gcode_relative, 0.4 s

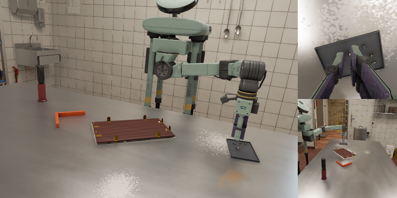R 661 416 61, 0 -1 -100, -99 14 0, 11. Base. Camera 1493 331 403, -91 -30 -29, -34 94 8

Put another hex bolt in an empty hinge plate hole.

G91 G1 X-4.2 Y12.0 Z-11.8 A0.3 B-0.1 C0.5 S10.7
